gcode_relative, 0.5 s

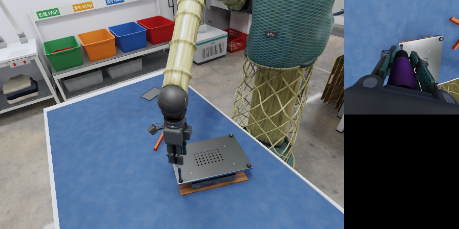R 936 -30 246, 1 -2 -100, -93 -38 0, 35. Base. Camera 1325 318 831, -59 -53 -61, -61 78 -9

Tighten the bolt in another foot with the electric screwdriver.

G91 G1 X-0.3 Y-0.1 Z-3.1 A0.0 B0.0 C0.0 S25.0
